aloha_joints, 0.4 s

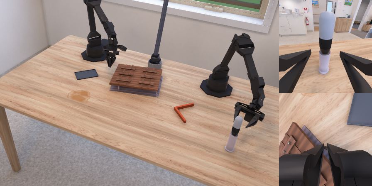R joints 60 -10 132 -25 41 108, 273 -219 91, 41 13 -90, -46 -83 -33, 6. L joints -42 18 113 97 55 52, 525 666 141, 92 -27 -29, -28 -96 0, 62. Camera 1721 614 1085, -74 -31 -59, -42 91 4
[-0.735, 0.307, 1.973, 1.698, 0.967, 0.906, 0.94, 1.043, -0.183, 2.310, -0.441, 0.723, 1.889, 0.09]

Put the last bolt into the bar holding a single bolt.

[-0.735, 0.307, 1.973, 1.698, 0.967, 0.906, 0.94, 1.191, -0.194, 2.324, -0.641, 0.701, 1.815, 0.00]
